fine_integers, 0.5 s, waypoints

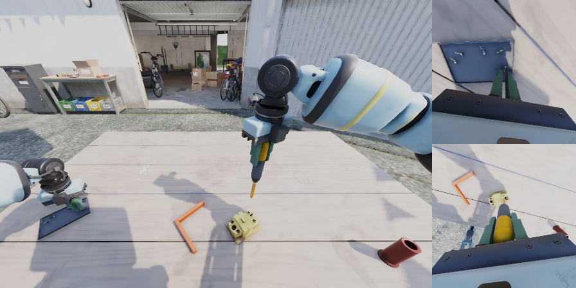R 514 -121 305, 0 0 -100, 48 -88 0, 31. L 542 546 32, 0 0 -100, 45 -89 0, 8. Base. Camera 207 0 559, 83 0 -56, 0 -100 0
51440,-12122,30541,30449,7717,38,3080,54221,54632,3215,30555,7229,-20,786,0,0,0

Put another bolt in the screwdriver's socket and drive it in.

51425,-12117,30640,30448,7716,42,46,54254,54619,1460,30554,7238,-2,893,-1,13,0
